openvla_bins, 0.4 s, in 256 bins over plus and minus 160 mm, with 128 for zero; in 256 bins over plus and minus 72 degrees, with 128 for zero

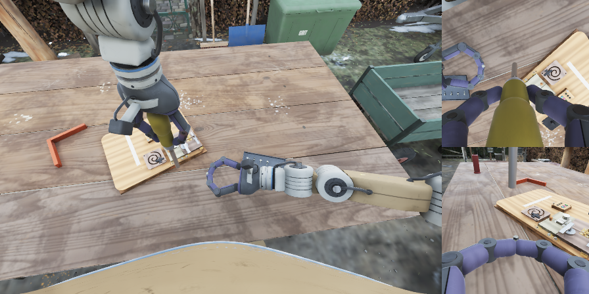R -39 77 518, -95 -1 30, 18 -83 54, 0, tips 0 -6 130, 0 5 131. L -113 -18 382, -2 55 84, -98 -17 9, 22, tips 0 19 146, 0 -20 146. Base. Head 0 57. Camera 574, 0 -54 -84

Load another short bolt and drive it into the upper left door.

120 130 126 131 115 138 1 128 128 128 128 128 128 149 130 129 128 128 128 14 128 128 128 128 128 128 128 128 128 128 128
